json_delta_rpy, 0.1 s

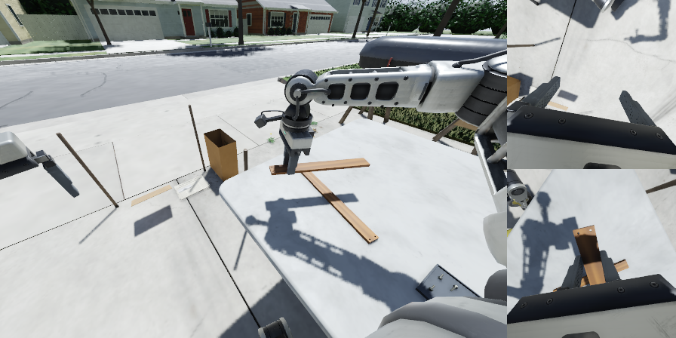R 449 -254 116, 0 -1 -100, 98 -22 0, 32. L 425 276 181, -1 0 -100, -50 87 0, 110. Base. Head -20 40. Camera 123 -28 426, 72 -26 -64, -34 -94 0

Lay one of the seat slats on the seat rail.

{"right": {"position": {"x": -6.2, "y": -11.3, "z": 0.4}, "rotation": {"roll": 0.1, "pitch": 0.1, "yaw": -1.6}, "grip": 0.20}, "left": {"position": {"x": 5.7, "y": -10.3, "z": 0.1}, "rotation": {"roll": -0.1, "pitch": 0.1, "yaw": -1.0}}, "base": {"forward": -16.9, "left": 0.5, "turn_left": -2.3}}
